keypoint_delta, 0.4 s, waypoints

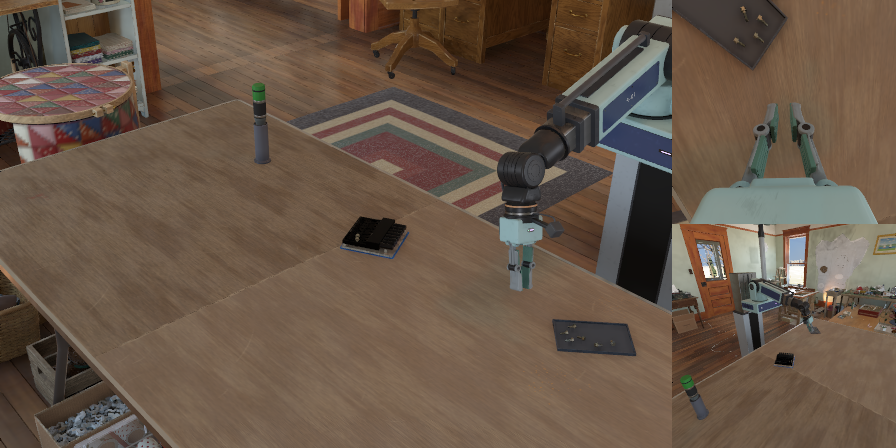R 366 963 1416, 3 94 -35, -83 -17 -53, 15. Base. Camera 1040, 0 50 86, 100 1 0

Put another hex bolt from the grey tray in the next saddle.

R612523368488511586501521570
